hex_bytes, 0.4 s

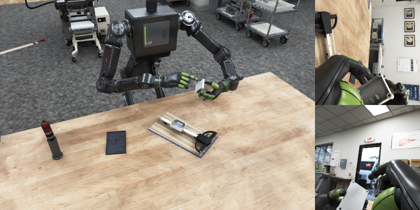R 171 682 1041, 91 41 3, 38 -79 -48, 58, tips 15 -3 125, 15 97 126, 7 43 74, -10 40 66, -21 39 60. L 226 705 1041, -91 -42 -4, 17 -46 87, 44, tips 16 -16 125, 24 -75 126, 6 -75 125, -10 -43 56, -22 -42 51. Base. Camera 907, 0 62 79, 100 -1 0

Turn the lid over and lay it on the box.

7F480281C800800800665800800800800800800800800800800800800800800800800800800800800800B1D800800800800800800800800800800800800800800800800800800
